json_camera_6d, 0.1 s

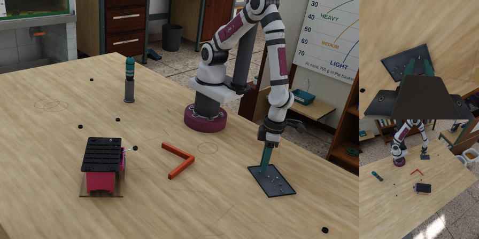R 272 149 1151, -9 87 49, 16 -47 87, 24. Camera 699, 9 -87 -49
{"arm": {"position": [0.272, 0.149, 1.151], "rotation": [-0.983, -0.156, 0.092, 0.156, -0.470, 0.869], "gripper": 0.024}}

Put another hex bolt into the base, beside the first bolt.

{"arm": {"position": [0.272, 0.150, 1.151], "rotation": [-0.983, -0.156, 0.092, 0.156, -0.470, 0.869], "gripper": 0.010}}
